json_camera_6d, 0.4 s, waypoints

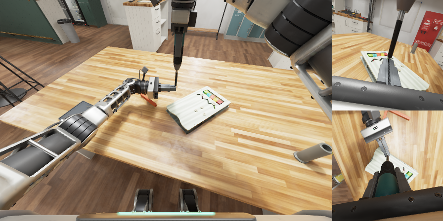R 46 -220 416, 0 64 77, 17 -76 63, 34. L 36 -109 550, 100 3 3, 0 77 -64, 2. Base. Head 0 50. Camera 478, 0 -64 -77
{"right": {"position": [0.046, -0.220, 0.416], "rotation": [-0.985, -0.135, 0.107, 0.172, -0.755, 0.632], "gripper": 0.034}, "left": {"position": [0.036, -0.109, 0.550], "rotation": [0.038, -0.643, -0.765, -0.002, 0.765, -0.644], "gripper": 0.002}, "base": [0.000, 0.000, 0.000], "head": [0.000, 0.872]}

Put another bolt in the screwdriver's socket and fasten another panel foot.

{"right": {"position": [0.046, -0.220, 0.415], "rotation": [-0.985, -0.135, 0.108, 0.172, -0.757, 0.631], "gripper": 0.000}, "left": {"position": [0.037, -0.114, 0.543], "rotation": [0.035, -0.643, -0.765, -0.002, 0.766, -0.643], "gripper": 0.000}, "base": [0.000, 0.000, 0.000], "head": [0.001, 0.870]}
